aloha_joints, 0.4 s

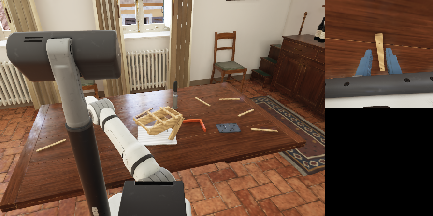R joints -40 66 52 4 87 8, 535 422 55, -35 -21 -91, 52 -86 0, 26. Torso joints 455. Base. Camera -437 -22 874, 86 1 -50, 1 -100 0
[-0.704, 1.144, 0.906, 0.064, 1.514, 0.142, 0.23, 0.455, 0.000, 0.000, 0.000]

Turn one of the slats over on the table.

[-0.702, 1.205, 0.859, 0.063, 1.508, 0.138, 0.23, 0.455, 0.000, 0.000, 0.000]
